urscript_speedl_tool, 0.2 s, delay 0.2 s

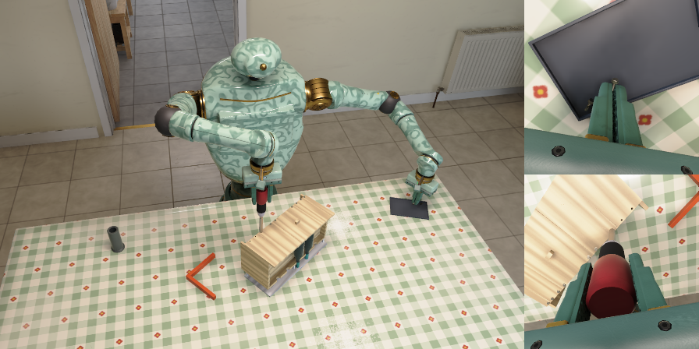R 9 986 987, 0 100 -2, -98 0 -19, 36. L 630 1293 1291, -2 100 -1, -70 0 72, 2. Base. Camera 1318, 1 67 74, 100 -1 0

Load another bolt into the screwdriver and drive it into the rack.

speedl(in_tool([-0.064, -0.127, -0.141, 0.00, 0.00, 0.00]), a=5) # right
rq_move(255) # right
speedl(in_tool([0.190, 0.062, -0.106, -0.25, 0.45, 0.23]), a=5) # left
rq_move(255) # left
set_base([0.000, 0.000, 0.00])
